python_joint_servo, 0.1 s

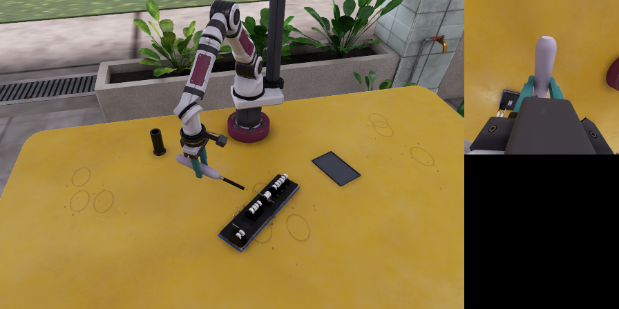R joints 34 32 97 -20 69 71, 322 -217 132, -12 7 -99, -83 54 14, 29. Camera 1053 -237 860, -73 11 -68, 18 98 -2
arm.servo_j([0.586, 0.565, 1.694, -0.345, 1.196, 1.237])
arm.gripper.move(0.029)

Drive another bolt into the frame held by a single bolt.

arm.servo_j([0.640, 0.578, 1.792, -0.309, 1.082, 1.457])
arm.gripper.move(0.000)
